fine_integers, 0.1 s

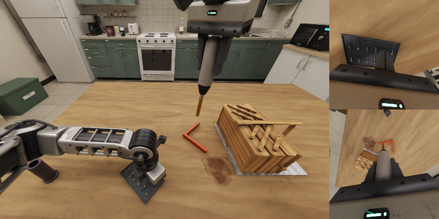R 423 -102 385, 9 -9 -99, 71 71 0, 36. L 305 56 21, 0 -1 -100, -69 -72 1, 2. Base. Camera 126 2 485, 78 2 -62, 2 -100 0
42294,-10175,38483,11599,27904,-671,3575,30547,5557,2148,29082,-11613,66,161,0,0,0

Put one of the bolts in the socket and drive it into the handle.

42261,-10159,38613,11597,27900,-667,2575,31219,4671,4141,28015,-11975,662,0,-24,-1,2
